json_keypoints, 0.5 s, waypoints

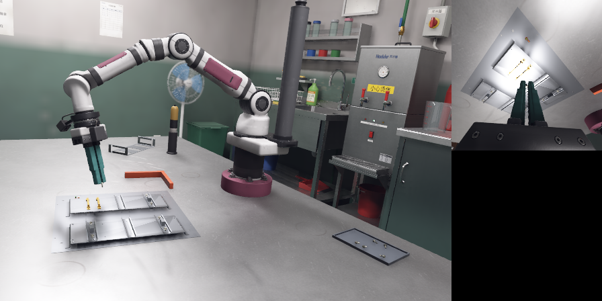R 476 -20 73, -17 23 -96, -87 -48 4, 4. Camera 711 862 376, -57 -79 -22, -82 56 10
{"arm": {"points": [495.8, -47.2, 188.5, 486.5, -13.6, 73.0, 465.1, -25.5, 73.9]}}

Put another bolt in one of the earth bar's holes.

{"arm": {"points": [516.7, -68.0, 161.6, 511.2, -42.6, 44.0, 494.7, -53.9, 44.0]}}
